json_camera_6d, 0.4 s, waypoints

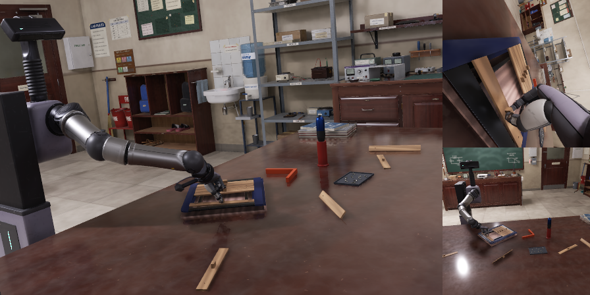R -1 171 1569, 50 85 20, 10 -28 95, 0, tips 13 32 103, 14 47 105, 6 38 53, -8 36 47. Base. Camera 526, -11 -97 -20
{"arm": {"position": [-0.001, 0.171, 1.569], "rotation": [-0.863, 0.452, 0.225, 0.101, -0.283, 0.954], "gripper": 0.000, "thumb": [0.013, 0.032, 0.103], "index": [0.014, 0.047, 0.105], "middle": [0.006, 0.038, 0.053], "ring": [-0.008, 0.036, 0.047]}, "base": [0.000, 0.000, 0.000]}

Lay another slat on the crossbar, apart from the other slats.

{"arm": {"position": [0.000, 0.175, 1.566], "rotation": [-0.859, 0.459, 0.227, 0.100, -0.286, 0.953], "gripper": 0.000, "thumb": [0.015, 0.042, 0.100], "index": [0.016, 0.036, 0.101], "middle": [0.006, 0.038, 0.053], "ring": [-0.008, 0.036, 0.047]}, "base": [0.000, 0.000, 0.000]}
